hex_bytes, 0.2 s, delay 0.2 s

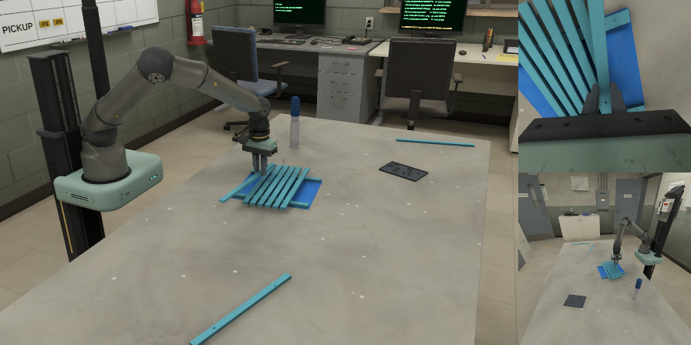R -7 661 1429, 1 100 1, -85 0 53, 17. Base. Camera 725, -1 42 91, 100 2 0

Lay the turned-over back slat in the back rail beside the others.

6BA8C783E8038056B4E6C800800800
